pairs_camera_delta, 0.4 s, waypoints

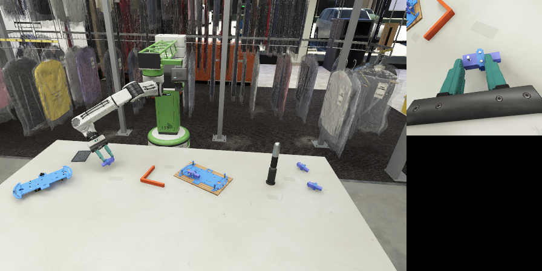R -521 120 1362, 62 77 -16, -74 50 -46, 37. Base. Camera 810, 2 -89 -46

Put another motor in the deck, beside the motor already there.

position x=-59 y=-23 z=-3 rotation rx=-0.5 ry=-19.8 rz=+12.4 grip=-12 | base forward=+0 left=+0 turn_left=+0.0
